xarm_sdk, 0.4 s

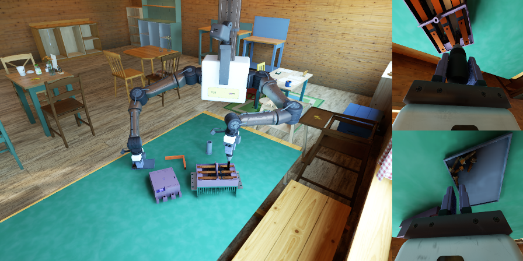R 480 -477 36, -1 5 -100, -99 -17 0, 10. L 518 89 270, 0 1 -100, -96 29 0, 37. Base. Camera 1560 101 1024, -84 -16 -53, -19 98 0
right.set_servo_cartesian([479.6, -476.6, 36.4, 179.9, 3.0, -80.5])
right.set_gripper_position(94)
left.set_servo_cartesian([517.8, 88.8, 269.7, -179.9, 0.5, -106.8])
left.set_gripper_position(331)
base.move(0.0, 0.0, 0.0)

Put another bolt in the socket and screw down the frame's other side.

right.set_servo_cartesian([480.1, -476.2, 16.7, 180.0, 3.0, -80.4])
left.set_servo_cartesian([518.6, 88.3, 267.0, -179.8, 0.5, -106.8])
left.set_gripper_position(3)
base.move(0.0, -0.1, 0.0)
